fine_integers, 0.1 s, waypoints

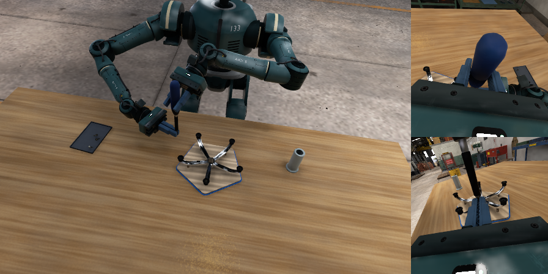R 525 -97 104, 37 93 -5, 93 -37 0, 3. L 542 -99 245, 78 -40 -48, -47 -89 -2, 31. Base. Camera 1185 67 808, -68 -5 -73, -15 99 6
52521,-9657,10388,-15235,-10371,-14511,254,54235,-9902,24475,24408,-6153,14601,3125,0,0,0

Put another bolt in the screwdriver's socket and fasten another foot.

52208,-9877,10699,-17942,-9703,-14909,0,54363,-9677,24223,25686,-3338,15395,34,15,-60,0
